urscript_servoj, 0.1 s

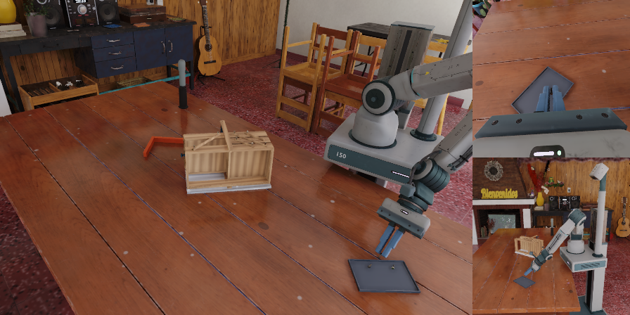R joints -73 54 -46 131 15 -19 -132, 520 161 62, 70 -17 -70, -24 -97 0, 6. Torso joints 505. Base. Camera 1234 161 679, -73 -45 -52, -55 83 4
servoj([-1.2769, 0.9348, -0.7990, 2.2889, 0.2569, -0.3319, -2.2952])
rq_move(241)
set_torso([0.505])
set_base([0.000, 0.000, 0.0000])

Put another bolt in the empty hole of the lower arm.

servoj([-1.2348, 0.8874, -0.8261, 2.2745, 0.2672, -0.1795, -2.2702])
rq_move(243)
set_base([0.000, 0.000, -0.0003])
